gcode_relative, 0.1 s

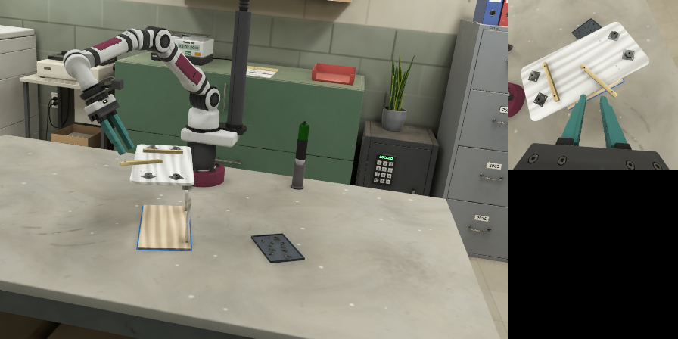R 449 -88 225, -4 53 -85, 96 -21 -17, 26. Camera 1778 473 669, -94 -15 -32, -19 98 9

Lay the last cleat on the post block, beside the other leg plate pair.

G91 G1 X1.2 Y2.8 Z0.7 A-2.0 B-1.1 C3.3 S26.0
